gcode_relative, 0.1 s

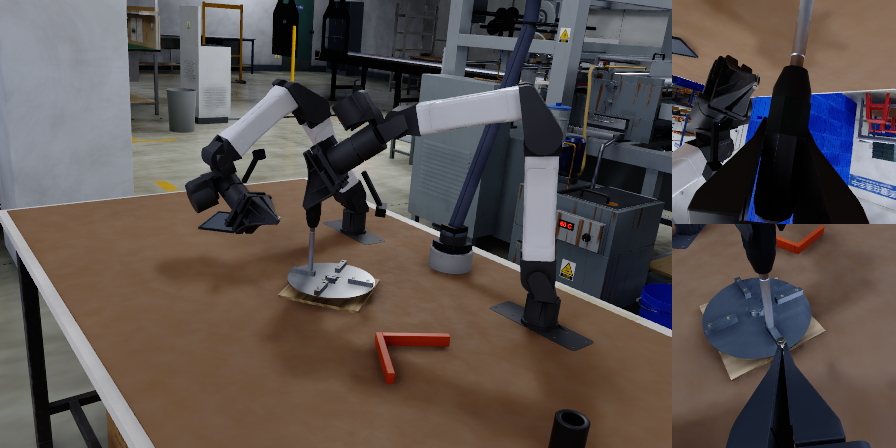R 388 -159 122, -9 90 -43, 97 18 17, 1. L 361 -66 180, 52 -61 -60, 76 65 0, 29. Camera 1032 922 531, -57 -76 -31, -81 58 6

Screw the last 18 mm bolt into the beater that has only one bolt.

T1 G91 G1 X-0.6 Y1.0 Z3.0 A0.0 B-0.3 C0.0 S0.0
T2 G91 G1 X0.0 Y0.0 Z0.0 A0.0 B0.0 C0.0 S18.0
